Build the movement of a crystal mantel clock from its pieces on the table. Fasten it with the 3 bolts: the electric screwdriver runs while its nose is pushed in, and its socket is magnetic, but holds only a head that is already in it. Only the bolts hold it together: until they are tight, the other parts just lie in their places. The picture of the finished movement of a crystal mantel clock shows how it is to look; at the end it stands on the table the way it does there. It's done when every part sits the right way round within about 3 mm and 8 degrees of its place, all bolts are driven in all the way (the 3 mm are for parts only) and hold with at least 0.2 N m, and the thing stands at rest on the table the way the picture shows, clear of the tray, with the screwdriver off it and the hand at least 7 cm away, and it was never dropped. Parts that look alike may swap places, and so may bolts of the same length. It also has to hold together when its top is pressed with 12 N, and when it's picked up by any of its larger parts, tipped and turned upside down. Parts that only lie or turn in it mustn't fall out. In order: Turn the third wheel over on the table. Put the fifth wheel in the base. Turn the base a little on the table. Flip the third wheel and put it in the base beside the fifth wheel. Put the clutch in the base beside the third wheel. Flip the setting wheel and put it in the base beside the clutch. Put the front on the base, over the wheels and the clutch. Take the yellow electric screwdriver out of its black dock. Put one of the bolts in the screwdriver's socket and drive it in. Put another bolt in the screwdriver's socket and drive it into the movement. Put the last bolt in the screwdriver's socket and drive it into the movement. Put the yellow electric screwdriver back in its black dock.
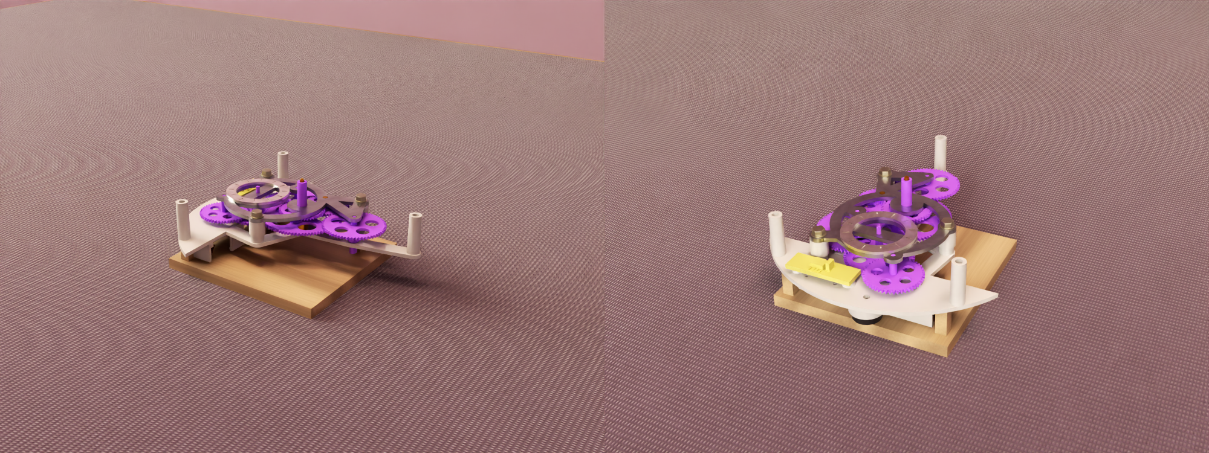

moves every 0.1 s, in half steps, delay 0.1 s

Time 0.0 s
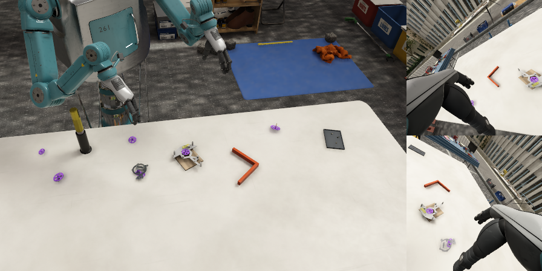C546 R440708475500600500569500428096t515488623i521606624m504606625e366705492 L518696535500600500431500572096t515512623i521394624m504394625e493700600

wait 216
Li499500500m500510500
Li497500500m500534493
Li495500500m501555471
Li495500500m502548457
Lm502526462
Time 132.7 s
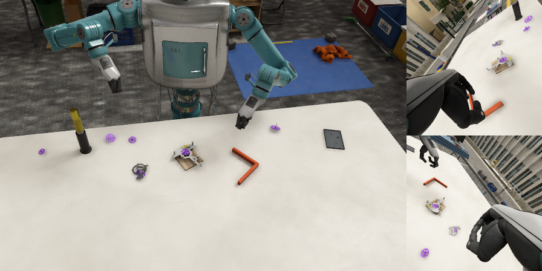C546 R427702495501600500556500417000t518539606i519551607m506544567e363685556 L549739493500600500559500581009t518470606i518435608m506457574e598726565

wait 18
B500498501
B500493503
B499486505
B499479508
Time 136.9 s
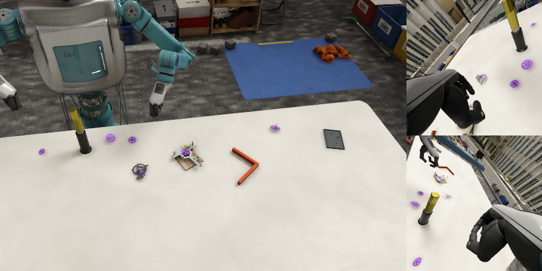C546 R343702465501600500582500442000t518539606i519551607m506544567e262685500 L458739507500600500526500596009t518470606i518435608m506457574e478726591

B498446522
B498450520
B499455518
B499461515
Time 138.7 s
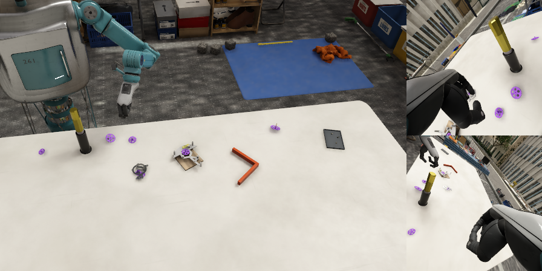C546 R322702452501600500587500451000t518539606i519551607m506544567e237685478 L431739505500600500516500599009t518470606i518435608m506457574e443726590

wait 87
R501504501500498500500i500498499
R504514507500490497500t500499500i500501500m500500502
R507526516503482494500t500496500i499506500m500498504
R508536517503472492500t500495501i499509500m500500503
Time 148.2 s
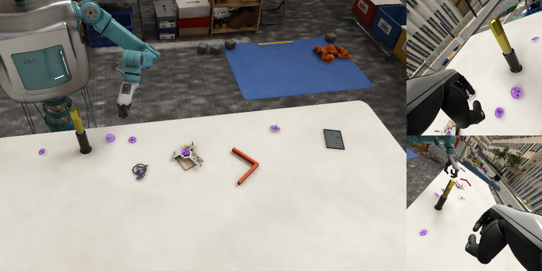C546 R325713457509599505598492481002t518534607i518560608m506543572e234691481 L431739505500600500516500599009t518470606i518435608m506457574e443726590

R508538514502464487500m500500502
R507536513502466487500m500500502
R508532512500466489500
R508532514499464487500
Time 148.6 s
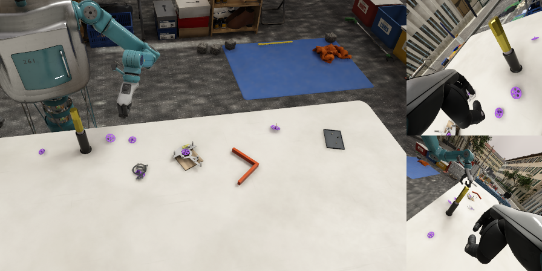C546 R327721460517598509598483506003t518534607i518560608m506543574e234697482 L431739505500600500516500599009t518470606i518435608m506457574e443726590

R508532514499464487500
R508530512499466487500
R508530512498466486500
R508530512498466486500
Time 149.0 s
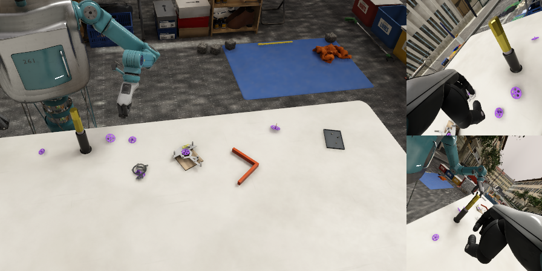C546 R329727463524596513591473531003t518534607i518560608m506543574e237702482 L431739505500600500516500599009t518470606i518435608m506457574e443726590

R507530513498466486500
R508530514495466486500
R508530514495466486500e521520496
R508528514495468486500
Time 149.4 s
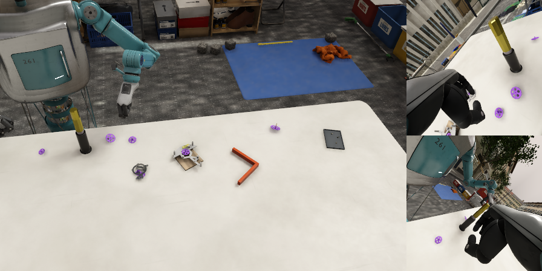C546 R331734466530594517577465553003t518534607i518560608m506543574e242708482 L431739505500600500516500599009t518470606i518435608m506457574e443726590

R507528513493468484500
R507530513493466484500
R508530512493468484500
R508528512492468483500
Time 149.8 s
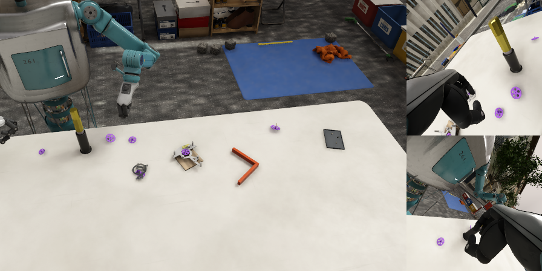C546 R333740469537591521557460571003t518534607i518560608m506543574e248713481 L431739505500600500516500599009t518470606i518435608m506457574e443726590

R508528512490468484500
R508528514490468484500
R508528514490470484500
R510530513491470481500
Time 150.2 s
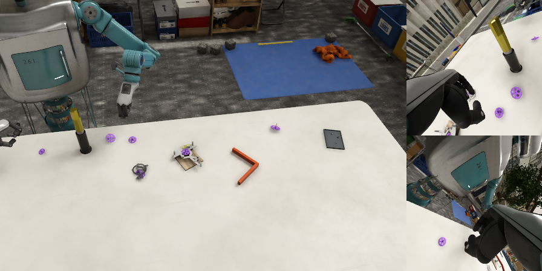C546 R335745472543587524534460585003t518534607i518560608m506543574e254717481 L432739505500600500516500599009t518470606i518435608m506457574e443726590

R510532513489470483500
R510534513489470483500
R508532512488470481500
R508534512488470481500
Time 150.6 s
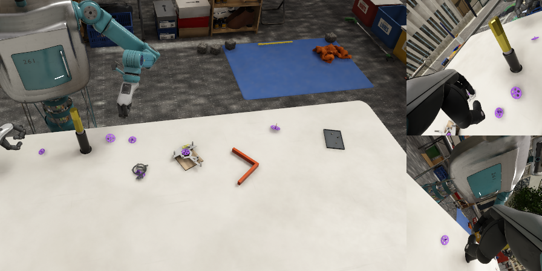C546 R337752475549582528508464593003t518534607i518560608m506543574e260720481 L432739505500600500516500599009t518470606i518435608m506457574e443726590

R508534514486472483500e523506501
R510536516486472480500
R508538514486472480500
R510540516486472480500
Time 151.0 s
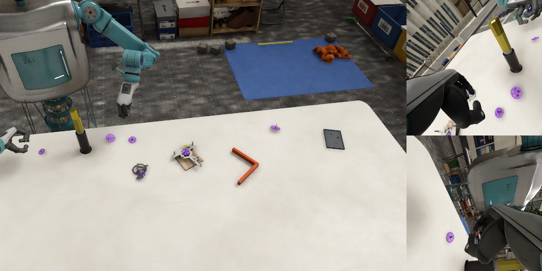C546 R339760478555577531483473595003t518534607i518560608m506543574e265722482 L431739505500600500516500599009t518470606i518435608m506457574e443726591

R510538516485474481500
R511538517486478483500
R510536516488482487500
R508530514492488491500
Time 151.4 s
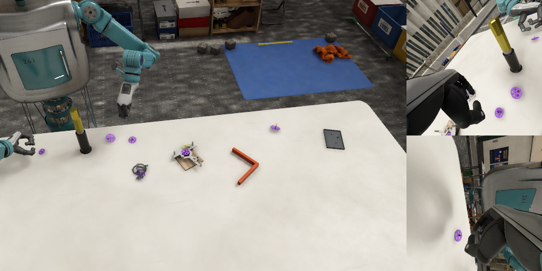C546 R341768482559573534465486593003t518534607i518560608m506543574e269725484 L431739505500600500516500599009t518470606i518435608m506457574e443726591

R505524511494492494500
R507520507
R507514504
hold
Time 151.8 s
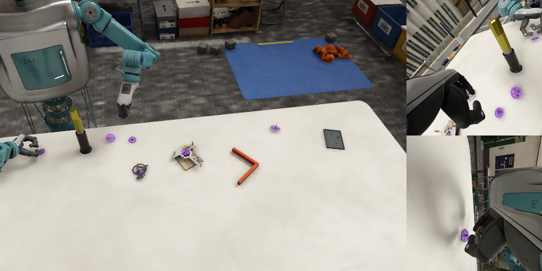C546 R342772484560573534461489591003t518534607i518560608m506543574e270726485 L431739505500600500516500599009t518470606i518435608m506457574e443726591

R500502500
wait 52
R500502500
R501508501
R503512503
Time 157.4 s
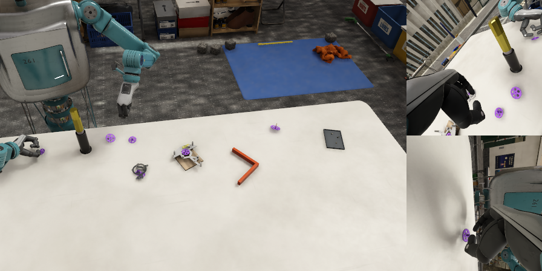C546 R342773484560573534461489592003t518534607i518560608m506543574e271727485 L431739505500600500516500599009t518470606i518435608m506457574e443726591

R501510501501500501500
R501508499
R501506499
R501504501
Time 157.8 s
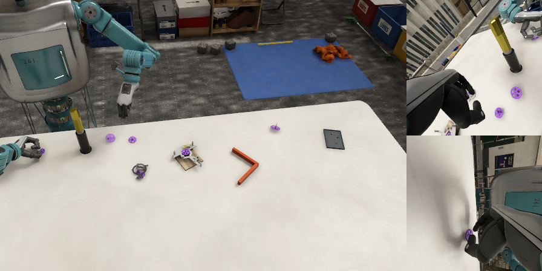C546 R343775484559573534461488591003t518534607i518560608m506543574e272727485 L431739505500600500516500599009t518470606i518435608m506457574e443726591

R501502501
hold
Rt500504500i500496500
Rt500505500i501495500
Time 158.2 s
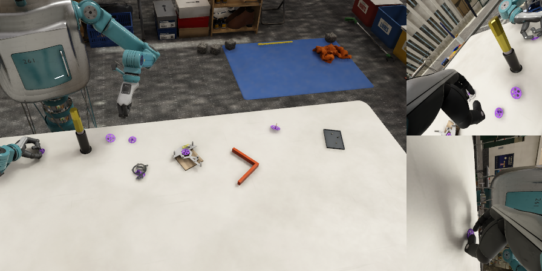C546 R343775484559573534461488591002t518534607i518560608m506543574e272727485 L431739505500600500516500599009t518470606i518435608m506457574e443726591

hold
Ri501495500
Ri500495500
Rt500501500
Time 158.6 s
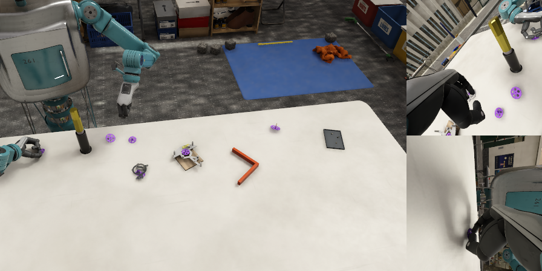C546 R343775484559573534461488591000t518538607i519553608m506543574e272727485 L431739505500600500516500599009t518470606i518435608m506457574e443726591

Rt500503500
Rt500501499i500498499
Rt500502498i501497498m500500497
hold
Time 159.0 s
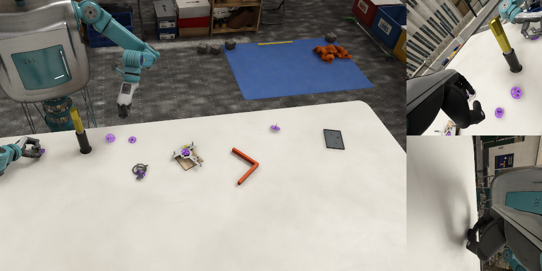C546 R343775484559573534461488591000t518539607i519552608m507543573e272727485 L431739505500600500516500599009t518470606i518435608m506457574e443726591

Rt501503498i501496498m500500497
Rm500500497
Rm500500497
R500498500m500500497
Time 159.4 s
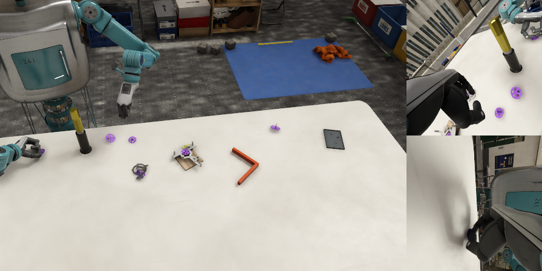C546 R343775484559573534461488591000t518538606i519552608m507544569e272727485 L431739505500600500516500599009t518470606i518435608m506457574e443726591

R500494500
R500490500t500503499
R500488500m500501499
R500484500
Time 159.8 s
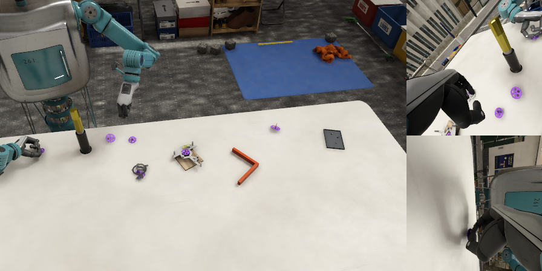C546 R343773484559573534461488591000t518538607i519552608m507544567e271727485 L431739505500600500516500599009t518470606i518435608m506457574e443726591

R500484500
hold
hold
hold
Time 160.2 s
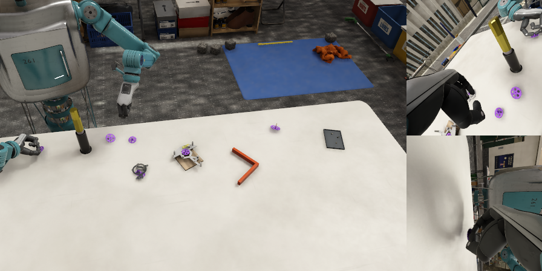C546 R343771484559573534461488591000t518538607i519552608m507544567e271726485 L431739505500600500516500599009t518470606i518435608m506457574e443726591

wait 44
R499498499
R500488494500502500500
R500474486500504500500
R499458465499510501500e492478480
R497448442499516501500
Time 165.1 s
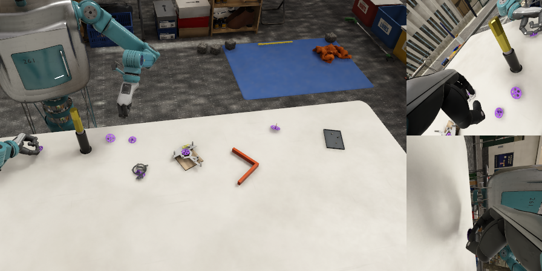C546 R343768482560573533463488592000t518538607i519552608m507544567e270724483 L431739505500600500516500599009t518470606i518435608m506457574e443726590

R496446426500522503500
R496446418500528503500
R499444418499532501500
R501444417499534501500
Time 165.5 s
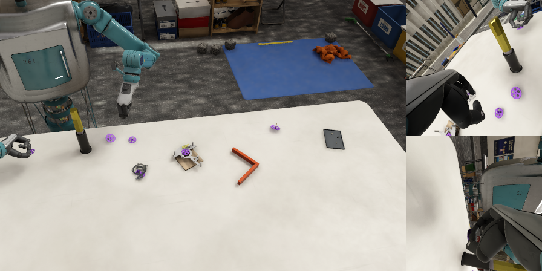C546 R343756465563574521481488597000t518538607i519552608m507544567e270717478 L431739505500600500516500599009t518470606i518435608m506457574e443726590

R501446414499534501500
R501446414500534500500
R501448417499532499500
R501452422499530499500
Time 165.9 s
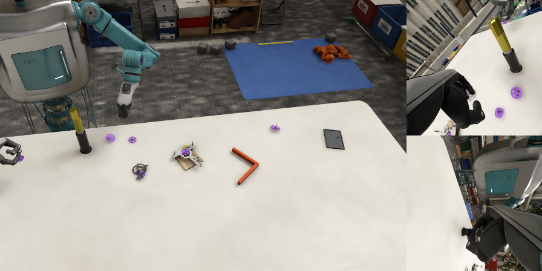C546 R343744446566575505505488599000t518538607i519552608m507544567e272710474 L432739505500600500516500599009t518470606i518435608m506457574e443726590

R503460434499524499500
R503468445500520497500
R501474452499516499500
R501476458499512499500
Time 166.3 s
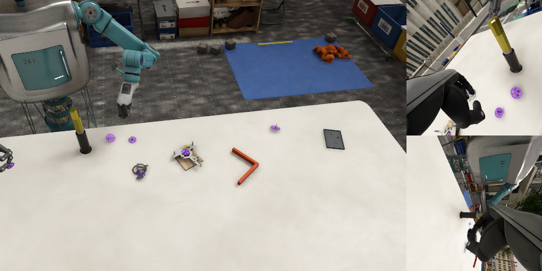C546 R343736432567574494522488597000t518538607i519552608m507544567e276703471 L432739505500600500516500599009t518470606i518435608m506457574e443726590

R501478463499510499500
R501480469499508499500
R501484472499506499500
R501488477
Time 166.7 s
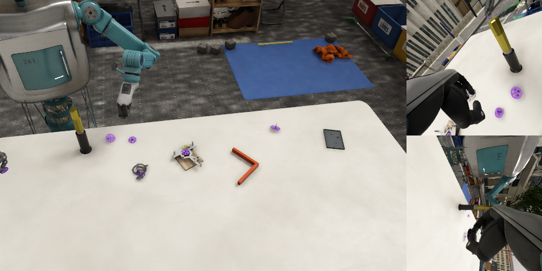C546 R344732425568573489528488595000t518538607i519552608m507544567e281697469 L431739505500600500516500599009t518470606i518435608m506457574e443726590

R502494487500502500500
hold
hold
hold
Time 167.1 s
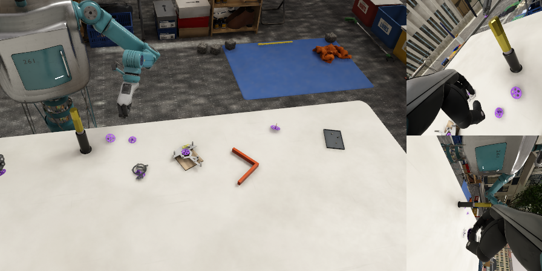C546 R344731422568573488529488595000t518538607i519552608m507544567e284694469 L431739505500600500516500599009t518470606i518435608m506457574e443726590

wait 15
Rt501503499
hold
hold
hold
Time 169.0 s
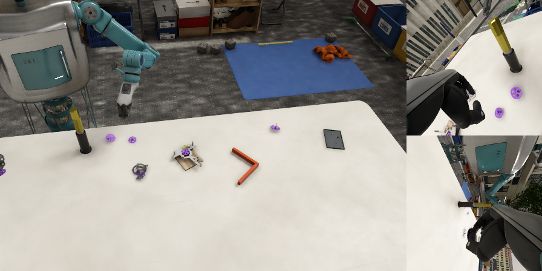C546 R344731422568573488529488595000t518538607i519552608m507544567e284694469 L431739505500600500516500599009t518470606i518435608m506457574e443726590

hold
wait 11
Rt500503499
hold
Ri500496497
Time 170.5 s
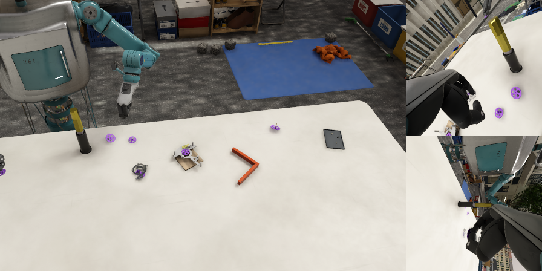C546 R344731422568573488529488595000t518538607i519552608m507544567e284694469 L431739505500600500516500599009t518470606i518435608m506457574e443726590

hold
hold
hold
hold
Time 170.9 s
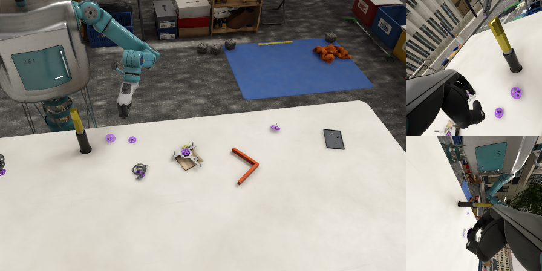C546 R344731422568573488529488595000t518538607i519552608m507544567e284694469 L431739505500600500516500599009t518470606i518435608m506457574e443726590

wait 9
B501504500
B503511500
B505518500
B507525500
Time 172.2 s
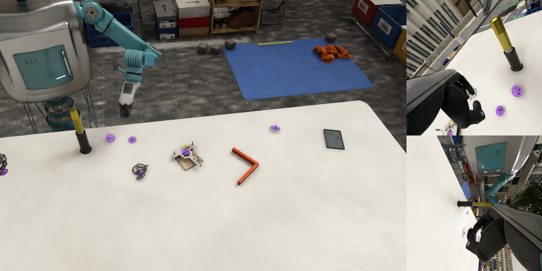C546 R348731423568573488529488595000t518538607i519552608m507544567e288694470 L436739506500600500516500599009t518470606i518435608m506457574e447726591

Ri501497498 B508532500
B510538501
B511544501
Rt500503498 B513549500
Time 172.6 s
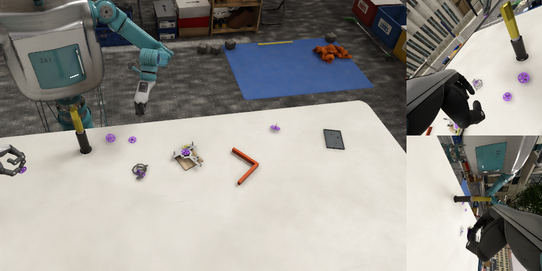C546 R365731427568573488529488595000t518538607i520552608m507544567e305694473 L453739509500600500516500599009t518470606i518435608m506457574e464726595

B514553500
B515557501
B516561501
B516564500
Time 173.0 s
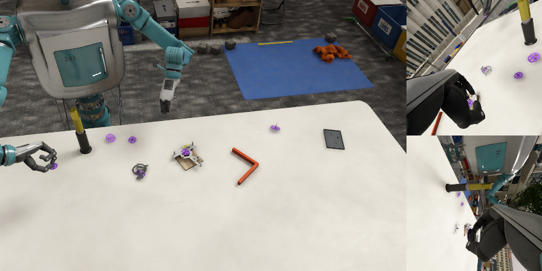C546 R391731432568573488529488595000t518538607i520552608m507544567e331694478 L478739515500600500516500599009t518470606i518435608m506457574e490726600

B517566500
B517567501
B518567501
B518567501
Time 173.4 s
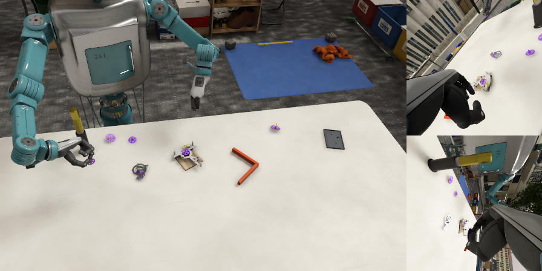C546 R422731438568573488529488595000t518539607i520552608m507544567e361694484 L509739521500600500516500599009t518470606i518435608m506457574e520726606

B517566501
B517565500
B516563500
B515559501
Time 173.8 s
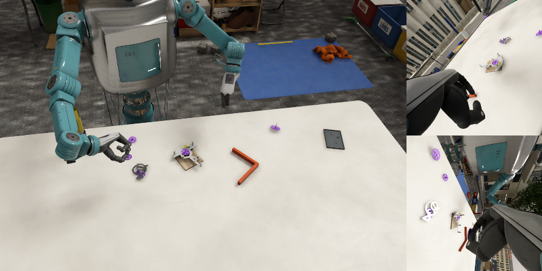C546 R451731444568573488529488595000t518539607i520552608m507544567e391694490 L539739527500600500516500599009t518470606i518435608m506457574e549726613

B515555501
B514551500
B512546500
B510541500
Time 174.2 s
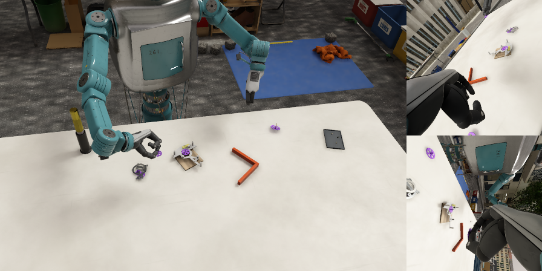C546 R475731449568573489528488595000t518539606i520552608m507544567e415694495 L562739532499600500515500599009t518470606i518435608m506457574e573726617

B509535501
B508528501
B506521500
B504515500
